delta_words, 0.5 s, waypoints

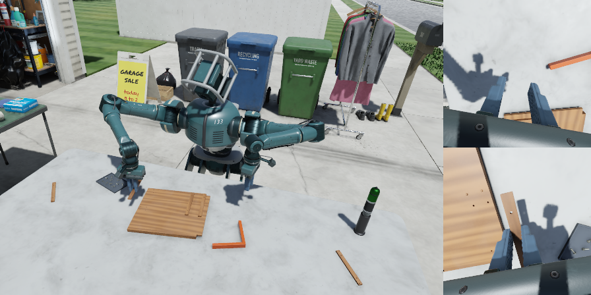R -364 854 1047, 0 100 0, -99 0 10, 14. L 152 779 1006, 0 100 0, -44 0 -90, 34. Base. Camera 930, 2 51 86, 100 -4 0

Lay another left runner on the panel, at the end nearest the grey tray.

R right 32 down 22 near 14 tipaway 0 close 14 L near 1 tipaway 0 B500500500
